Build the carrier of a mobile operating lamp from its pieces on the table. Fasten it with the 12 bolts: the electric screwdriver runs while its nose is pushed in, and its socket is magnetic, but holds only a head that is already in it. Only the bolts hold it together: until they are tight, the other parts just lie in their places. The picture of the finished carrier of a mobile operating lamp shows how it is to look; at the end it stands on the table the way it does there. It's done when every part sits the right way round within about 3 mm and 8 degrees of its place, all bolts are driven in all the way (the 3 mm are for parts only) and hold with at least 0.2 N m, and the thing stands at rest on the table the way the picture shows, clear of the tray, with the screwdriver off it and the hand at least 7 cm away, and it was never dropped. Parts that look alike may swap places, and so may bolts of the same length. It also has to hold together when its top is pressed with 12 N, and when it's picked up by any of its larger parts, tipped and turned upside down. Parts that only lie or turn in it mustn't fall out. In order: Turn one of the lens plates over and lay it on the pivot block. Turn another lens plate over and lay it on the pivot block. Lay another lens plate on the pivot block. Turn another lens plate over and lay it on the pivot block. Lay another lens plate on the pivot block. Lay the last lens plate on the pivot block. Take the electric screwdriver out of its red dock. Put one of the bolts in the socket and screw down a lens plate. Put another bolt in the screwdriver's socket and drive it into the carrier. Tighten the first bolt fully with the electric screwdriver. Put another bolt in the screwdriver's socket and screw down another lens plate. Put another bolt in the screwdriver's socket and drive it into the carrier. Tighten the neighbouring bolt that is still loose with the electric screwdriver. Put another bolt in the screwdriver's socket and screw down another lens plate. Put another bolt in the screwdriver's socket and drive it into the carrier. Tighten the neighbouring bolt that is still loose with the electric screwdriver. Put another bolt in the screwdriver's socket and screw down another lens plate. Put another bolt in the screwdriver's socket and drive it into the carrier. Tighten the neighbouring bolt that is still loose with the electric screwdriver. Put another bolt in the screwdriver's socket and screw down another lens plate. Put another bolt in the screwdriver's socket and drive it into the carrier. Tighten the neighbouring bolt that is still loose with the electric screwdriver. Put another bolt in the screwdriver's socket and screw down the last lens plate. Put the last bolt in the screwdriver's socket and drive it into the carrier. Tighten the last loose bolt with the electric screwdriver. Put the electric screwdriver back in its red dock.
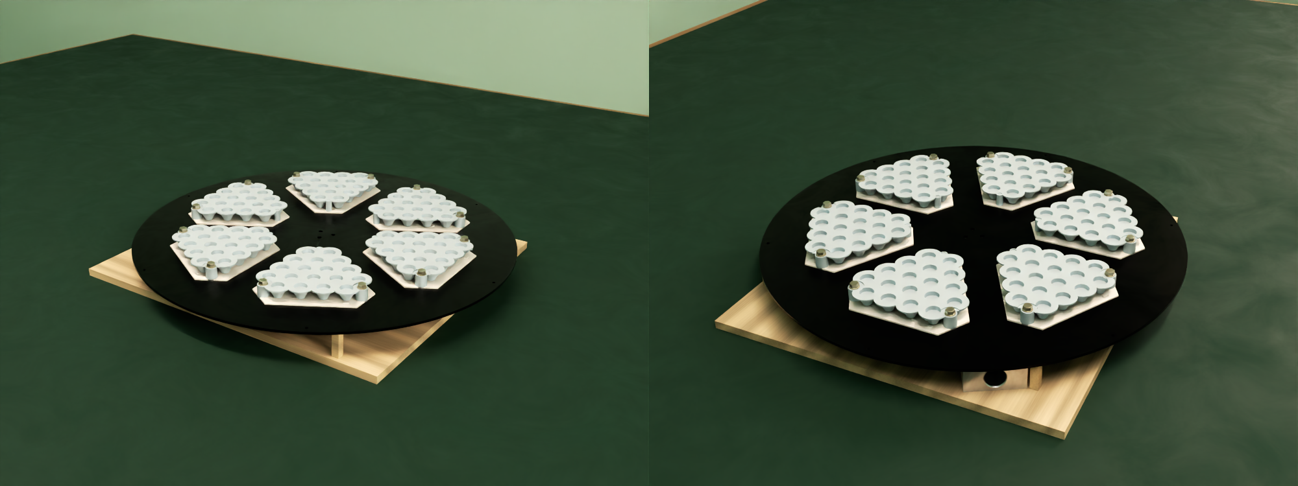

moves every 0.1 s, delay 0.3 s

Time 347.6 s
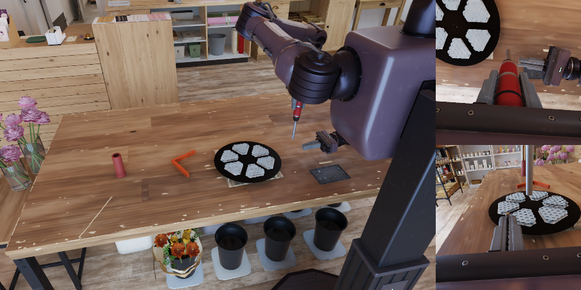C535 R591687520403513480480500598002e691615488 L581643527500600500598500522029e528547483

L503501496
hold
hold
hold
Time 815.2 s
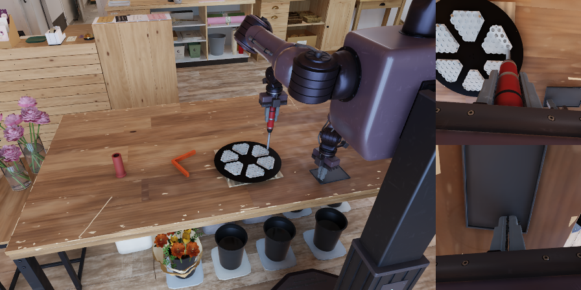C535 R611716502500600500547500412002e680617490 L557666542500600500598500520029e527558485

L500500499
hold
L500500499
L500500498
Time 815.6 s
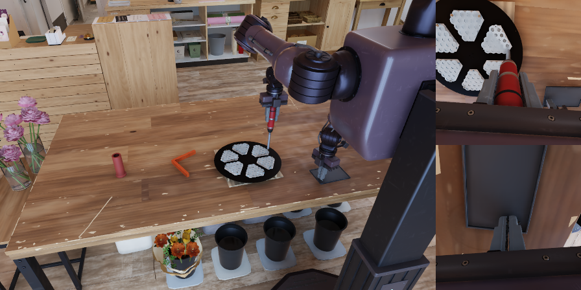C535 R611716502500600501547500412002e680617490 L557666542500600500598500520029e527558485

L500500498
hold
hold
hold
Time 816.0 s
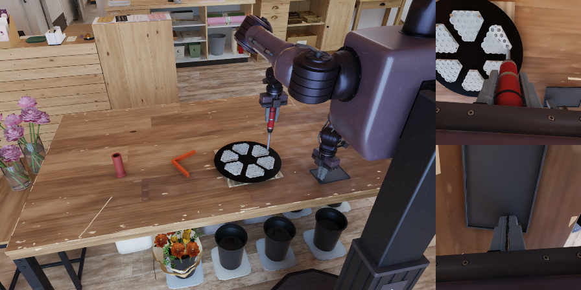C535 R611716502500600501547500412002e680617490 L557667542500600500598500520029e527558485

hold
hold
hold
hold
hold
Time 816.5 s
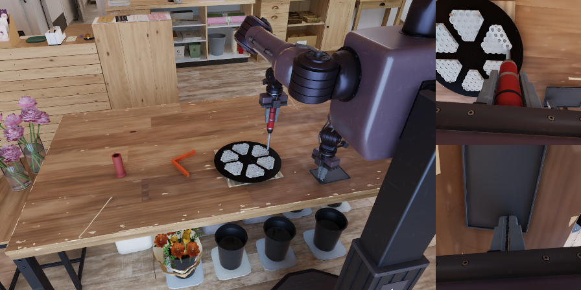C535 R611716502500600500547500412002e680617490 L557667541500600500598500520029e527558485

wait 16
L500496498
L500495498
L501496499
hold
hold
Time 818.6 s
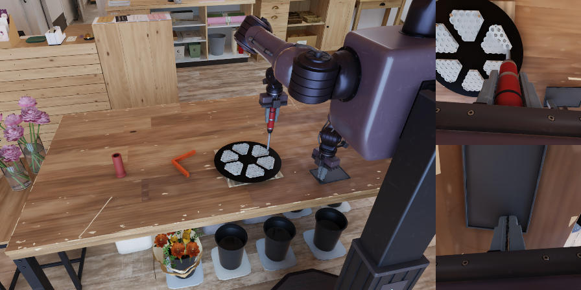C535 R611716502500600500547500412002e680617490 L557667541500600500598500520029e526558485

L500499499
L499499499
L499500498
L500501498
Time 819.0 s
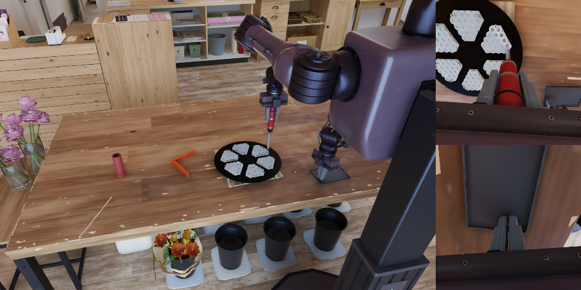C535 R611716502500600500547500412002e680617490 L558666542500600500598500520029e527558485

hold
hold
hold
hold
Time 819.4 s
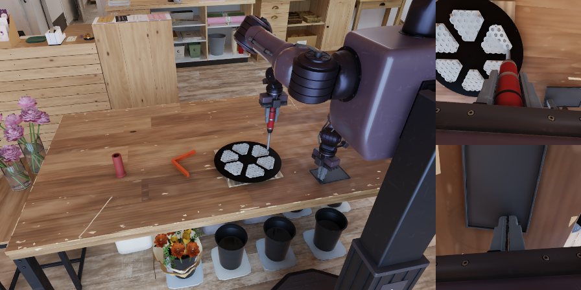C535 R611716502500600500547500412002e680617490 L557667541500600500598500520029e526558485

hold
L500499499
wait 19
L501501498
L502502498
L502502499
L501501499
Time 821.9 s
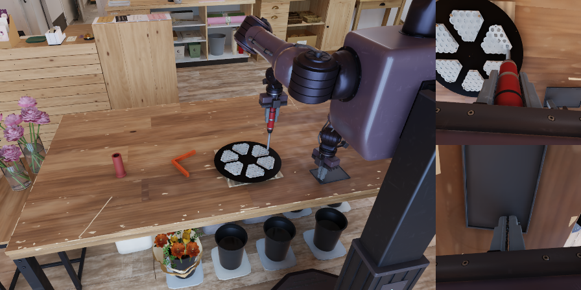C535 R611716502500600500547500412002e680617490 L557667542500600500598500520029e527558485

L501501498
hold
L500500498
hold
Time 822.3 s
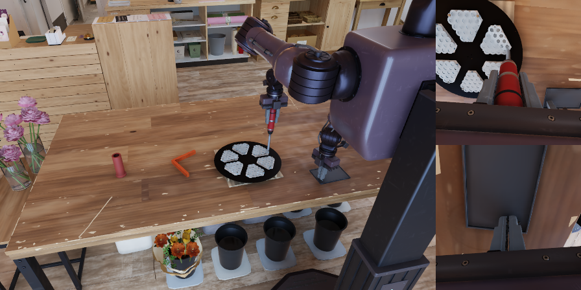C535 R611716502500600500547500412002e680617490 L558669542500600500598500520029e527559485

hold
L500500498
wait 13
L499500498
L499500497
L499500496
hold
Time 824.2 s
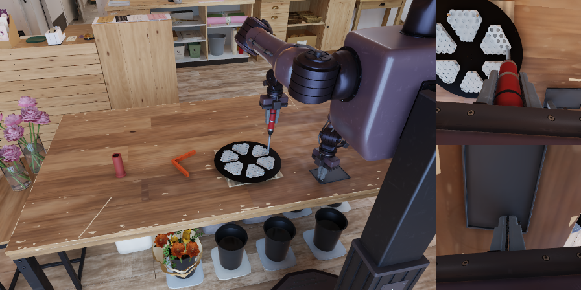C535 R611716502500600501547500412002e680617490 L558669541500600500598500520029e527560485

L499500497
L500500497
L500500497
hold
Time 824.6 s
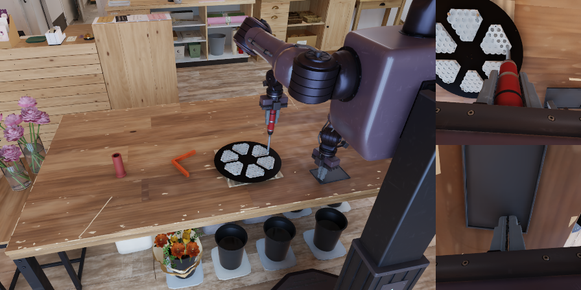C535 R611716502500600500547500412002e680617490 L558669541500600500598500520029e526559485

hold
L500500500
L501500501
hold
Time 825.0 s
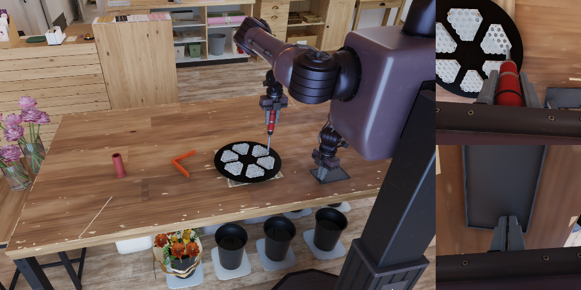C535 R611716502500600501547500412002e680617490 L558669541500600501598500520029e526559484

hold
hold
hold
L500500499
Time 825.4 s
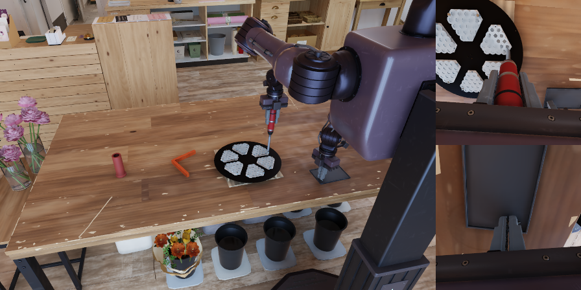C535 R611716502500600500547500412002e680617490 L558669541500600500598500520029e527560485

hold
hold
hold
hold
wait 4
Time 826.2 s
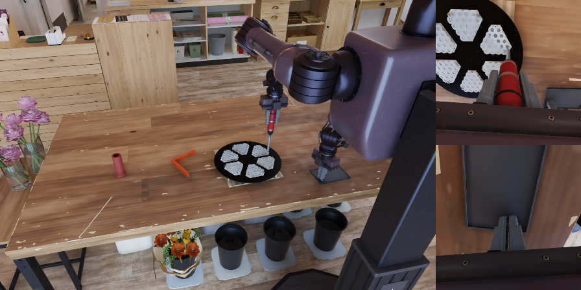C535 R611716502500600501547500412002e680617490 L558669541500600500598500520029e527560485

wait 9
R500496500 L500501498
R501493501 L500502498
R505493503 L500503498
R508495505 L500504498
R507500505 L500504498
R504505503
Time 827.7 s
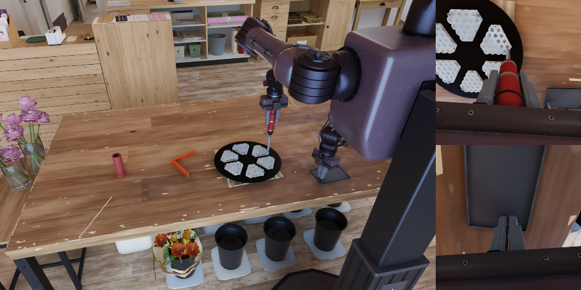C535 R611715502500600501547500412002e680617490 L558669541500600500598500520029e527560485

R502505500
R500503499 L499503498
R500502500
R500502500500500500515
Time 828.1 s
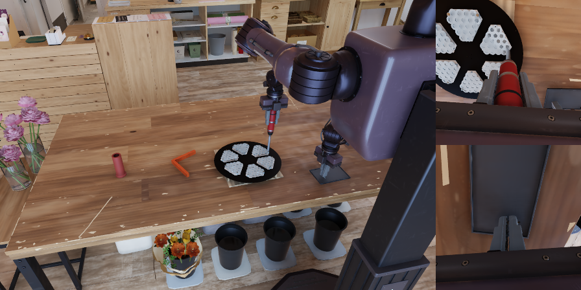C535 R614714504500600500547500412002e682616490 L558670541499600500598501520029e527560485

R500501500500500500507
hold
hold
hold
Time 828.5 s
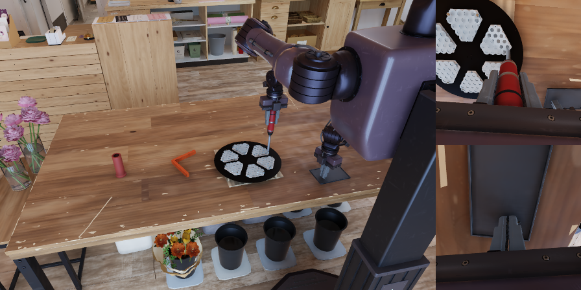C535 R614716504500600500547500412002e682616490 L558670541500600500598500520029e527560485

hold
hold
hold
R500499499
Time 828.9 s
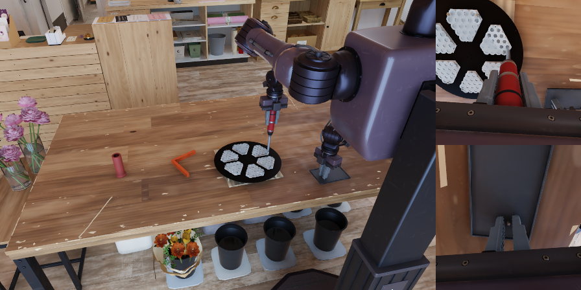C535 R614716505500600500547500412009e682616490 L558670541500600500598500520029e527560485

R500493500
R501485501500499500500
R501484500500493500500
R501487498500485500500
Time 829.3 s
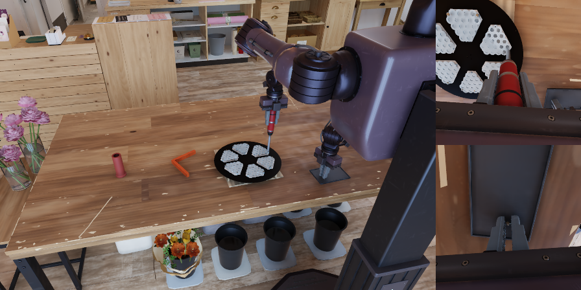C535 R614716505500600500547500412009e682616490 L558670541500600500598500520029e527560485

R501492497500479500500
R500497497500477500500
R500499496500476500500
R500499496500476500500
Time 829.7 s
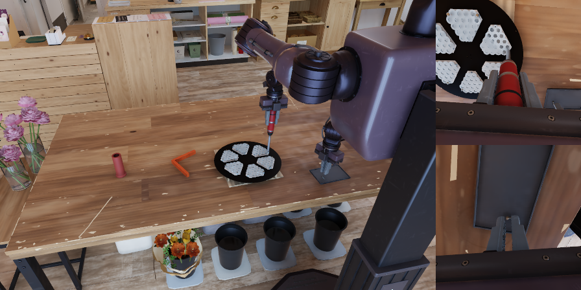C535 R614710505500600501557500418009e684614492 L558670541500600500598500520029e527560485

R501498497500476500500
R501497497500476500500
R500497497500477500500
R500498497500476500500
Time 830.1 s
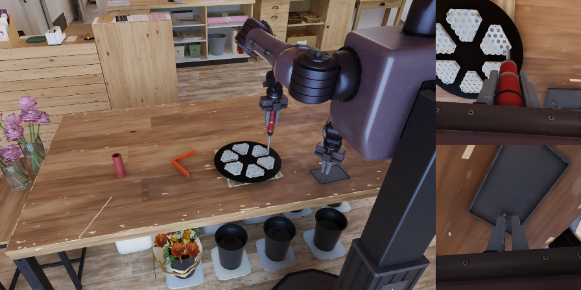C535 R615709503500600501583500444009e684612494 L558670541500600500598500520029e527560485

R500498496500476500500e496491508
R500498496500477500500
R500498497500477500500
R500498497500476500500
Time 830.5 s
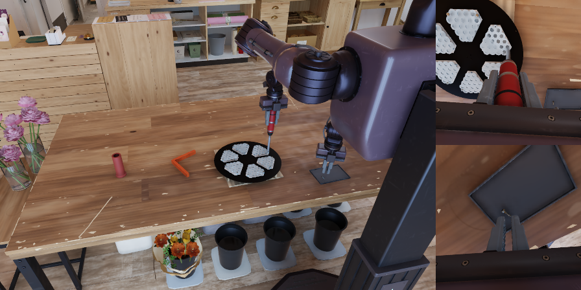C535 R615708502500600501598500479009e683609496 L558670541500600500598500520029e527560485

R500498497500476500500
R500498497500477500500
R501498497500480500500
R501498498500485500500
